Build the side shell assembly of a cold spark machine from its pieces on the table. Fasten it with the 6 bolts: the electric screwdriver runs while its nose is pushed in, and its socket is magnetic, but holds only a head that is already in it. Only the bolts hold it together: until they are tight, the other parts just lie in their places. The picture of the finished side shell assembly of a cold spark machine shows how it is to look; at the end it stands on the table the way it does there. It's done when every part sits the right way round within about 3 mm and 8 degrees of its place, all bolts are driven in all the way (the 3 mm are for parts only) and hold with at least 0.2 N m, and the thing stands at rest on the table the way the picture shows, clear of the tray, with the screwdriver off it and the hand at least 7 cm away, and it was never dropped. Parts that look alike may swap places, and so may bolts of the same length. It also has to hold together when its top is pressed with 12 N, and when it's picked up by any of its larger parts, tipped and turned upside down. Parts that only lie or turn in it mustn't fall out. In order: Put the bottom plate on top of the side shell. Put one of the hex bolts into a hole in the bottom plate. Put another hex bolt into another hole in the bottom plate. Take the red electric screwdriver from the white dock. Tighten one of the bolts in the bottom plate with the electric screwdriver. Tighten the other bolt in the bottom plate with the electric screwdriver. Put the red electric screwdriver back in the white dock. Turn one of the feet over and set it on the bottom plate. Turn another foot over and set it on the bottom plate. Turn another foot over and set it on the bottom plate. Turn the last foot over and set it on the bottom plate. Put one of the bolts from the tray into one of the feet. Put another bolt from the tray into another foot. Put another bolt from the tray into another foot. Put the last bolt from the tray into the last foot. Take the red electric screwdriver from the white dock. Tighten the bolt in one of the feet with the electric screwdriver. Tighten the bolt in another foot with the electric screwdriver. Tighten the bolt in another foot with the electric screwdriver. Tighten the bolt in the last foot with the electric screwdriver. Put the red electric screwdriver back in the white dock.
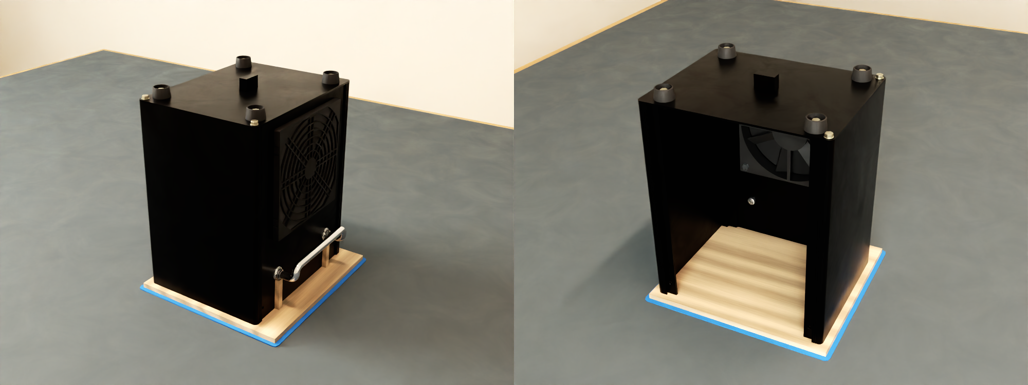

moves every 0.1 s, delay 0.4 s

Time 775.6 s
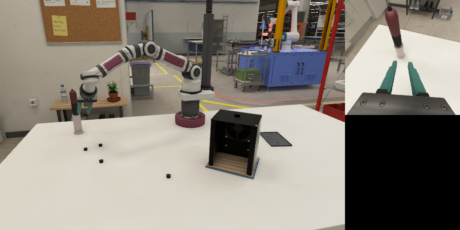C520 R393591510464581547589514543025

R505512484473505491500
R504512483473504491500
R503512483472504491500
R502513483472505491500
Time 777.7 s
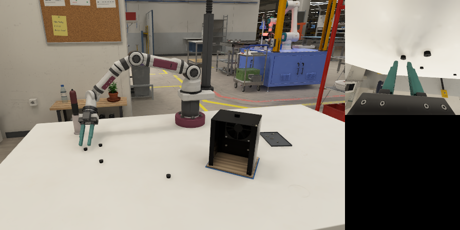C520 R401617481504567426600498503025

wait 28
R500503500
R501507500
R501509500
R500508500
R500506500
hold
R500501500
hold
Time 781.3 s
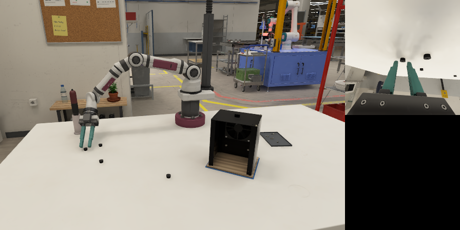C520 R401620480504567426600498503025

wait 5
R500500500500500500475
hold
hold
hold
hold
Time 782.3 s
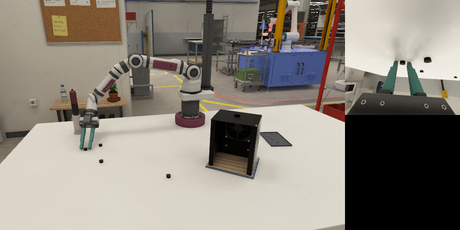C520 R401622481504567426600498503025

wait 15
R500499500
R500494500
R503490500502500500500
R511490502509501499500
R519492504516501498500
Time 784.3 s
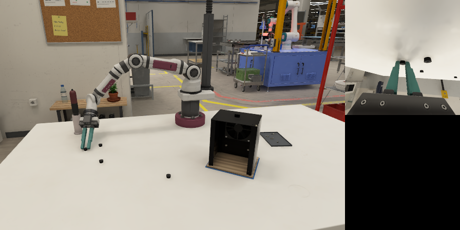C520 R401621481504567426600498503015

R523495505522501498500
R524498505525502498500
R523499504526502498500
R521500504527502497500
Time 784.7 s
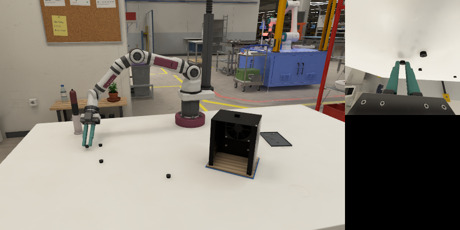C520 R405618482503576435600497501015

R521500504528502497500
R520499504528502498500
R520500505529503498500
R521501506529503498500
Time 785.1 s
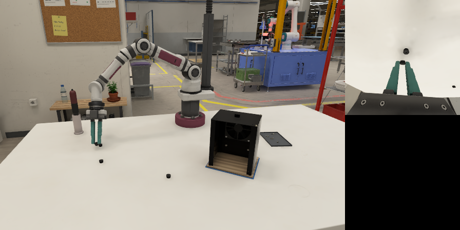C520 R415617484504594467600494496015

R521502506529502499500
R522502505528503499500
R524503505527503498500
R524504505525503498500
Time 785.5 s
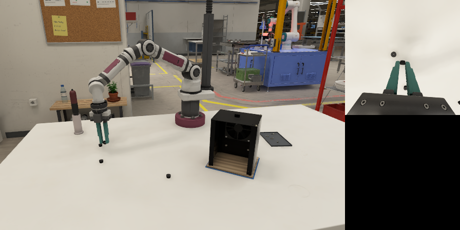C520 R424617486506600508599494490015

R521506505521502499500
R517507504515501499500
R510508502508501499500
R503507500
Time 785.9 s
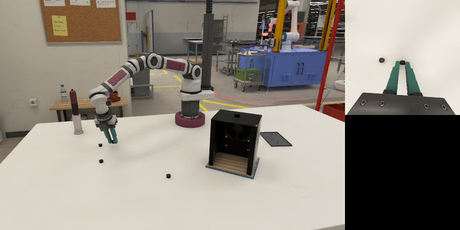C520 R433617489509589545599498485015

hold
R500501500
hold
hold
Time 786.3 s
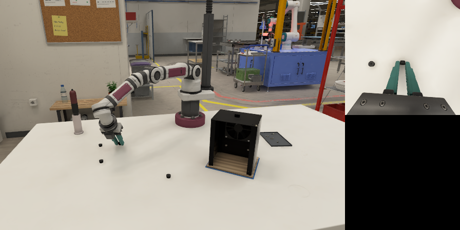C520 R438620490511582557599499483015

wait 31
R500501500
R500503500501500500500
R501503500
R501503500
R500502500
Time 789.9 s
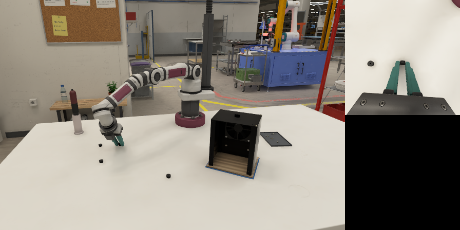C520 R438620490510582557599499483015

hold
hold
hold
hold
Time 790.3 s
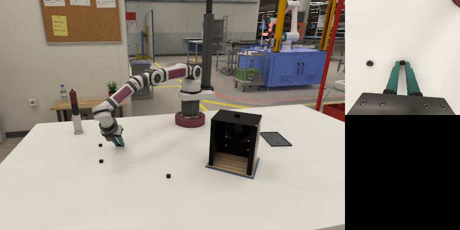C520 R438622490510581557599499483015

hold
hold
R500501500500500500514
R500501500500500500510
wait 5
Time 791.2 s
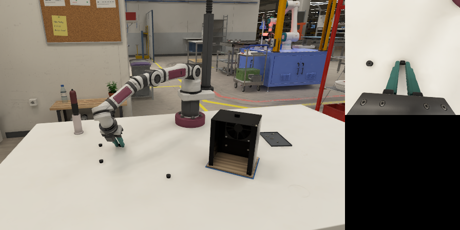C520 R438622490511581557599499483025

hold
hold
hold
hold
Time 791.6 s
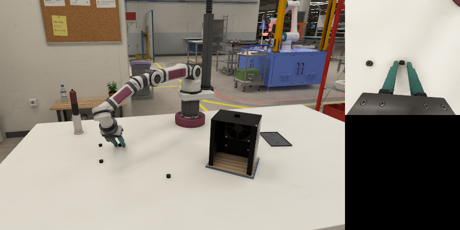C520 R438622490511581557599499483025

hold
R499499500
R499497500497500500500
R500497501492500501500
R501496501486500502500
R501495501481500503500
R500496501476500504500
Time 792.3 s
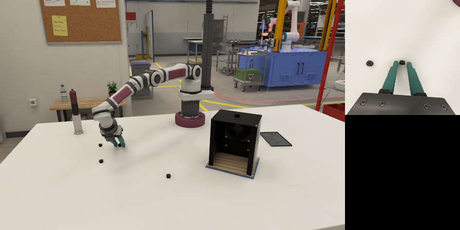C520 R438621490510582556599499483025

R500498502472501505500
R501500502471501504500
R501501502473500504500
R500501502476500504500
